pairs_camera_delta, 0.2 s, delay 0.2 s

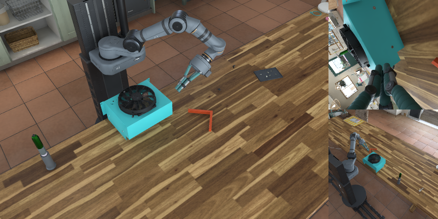R 75 -109 1563, -67 74 5, 26 18 95, 5. Base. Camera 1205, -4 -69 -72

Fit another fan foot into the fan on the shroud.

position x=-33 y=+12 z=-47 rotation rx=+9.5 ry=-23.9 rz=+11.4 grip=-3
